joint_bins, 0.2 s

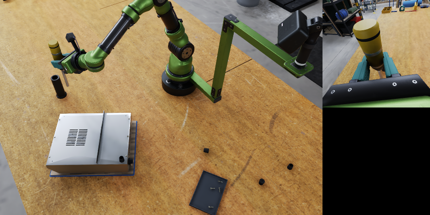R joints 2 19 10 103 -101 79 -86, 478 -138 272, 36 -84 -41, -92 -39 0, 36. Camera 634 804 997, -36 -55 -75, -83 56 -1

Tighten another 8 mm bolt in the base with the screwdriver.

109 124 134 133 128 150 126 0
